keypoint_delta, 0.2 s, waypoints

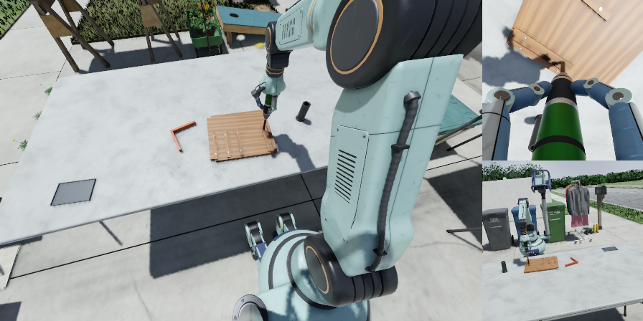R 111 483 510, 0 100 -1, -23 1 97, 27, tips 0 -23 146, 19 8 146, -17 13 146. Base. Head -14 62. Camera 650, 0 88 47, 100 0 0

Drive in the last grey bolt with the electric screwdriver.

R501514500495499514502499485t500528485i466483474m532478475 B500500500 E499499
